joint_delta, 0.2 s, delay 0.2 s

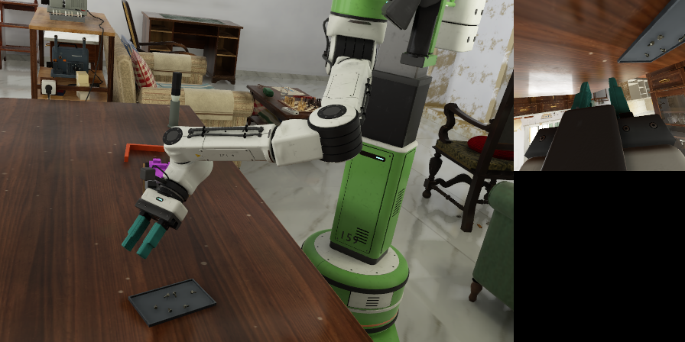R joints -29 76 108 101 -23 -72 86, 884 -150 74, 73 3 -68, -5 100 -1, 32. Torso joints 429. Base. Camera 1533 517 629, -79 -49 -36, -56 81 13

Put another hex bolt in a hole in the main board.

R341499618575754665462500 B500500500
